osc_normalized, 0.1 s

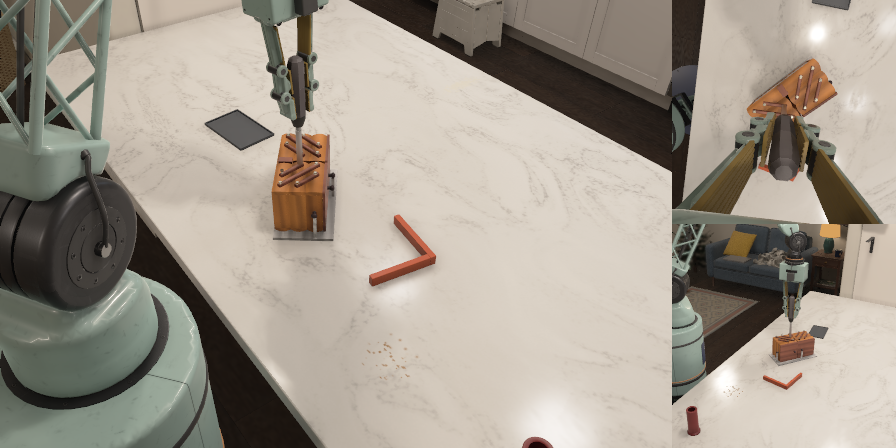R 569 -94 247, -2 -6 -100, 85 -52 1, 28. Base. Camera -384 -426 822, 73 20 -65, 26 -97 0

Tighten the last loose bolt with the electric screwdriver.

[0.000, 0.000, 0.000, 0.000, 0.000, 0.000, 1.00, 0.000, 0.000, 0.000]
